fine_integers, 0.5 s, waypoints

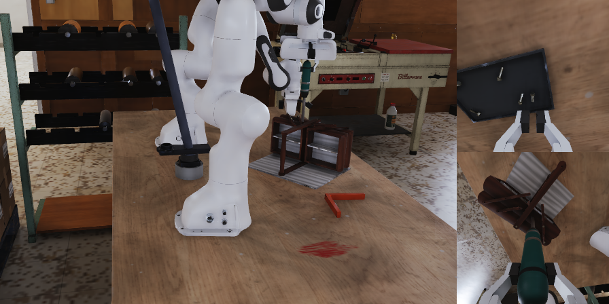R 441 61 369, 0 -1 -100, -97 26 0, 31. L 567 544 40, 0 1 -100, -25 -97 0, 8. Camera -231 -1581 674, 22 91 -34, 98 -22 3
44128,6080,36871,19120,-24876,84,3052,56688,54421,4008,-31108,4021,71,826

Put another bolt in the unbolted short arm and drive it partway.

44092,6060,36289,19117,-24900,67,33,56706,54395,4000,-31109,4023,74,913
